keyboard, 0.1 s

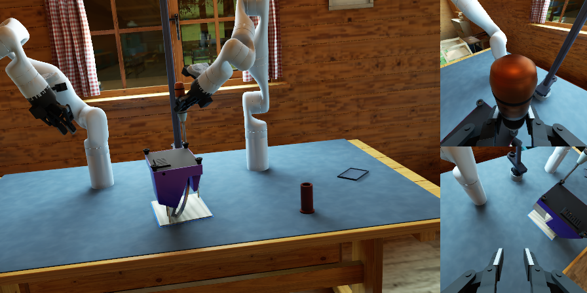R -511 268 1318, 31 88 37, 89 -12 -44, 33. L -151 258 1478, -64 56 52, 63 0 77, 35. Camera 599, -2 27 96, 100 8 0

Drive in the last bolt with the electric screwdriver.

L> x33
